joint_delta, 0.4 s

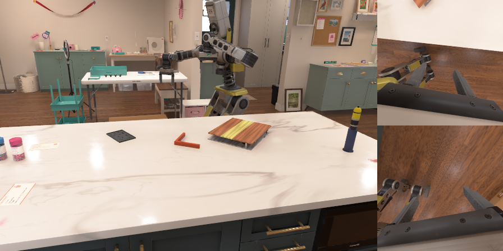R joints 55 66 -59 119 -102 96 21, 371 -281 124, 0 0 -100, 48 -88 0, 110. L joints 92 67 -64 127 -72 111 -48, 319 259 293, 0 0 -100, 93 -37 1, 66. Torso joints 385. Base. Camera 1233 1757 559, -44 -83 -34, -89 46 2

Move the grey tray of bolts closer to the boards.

R500500500499500499500500 L500499499497499501498500 B590500498
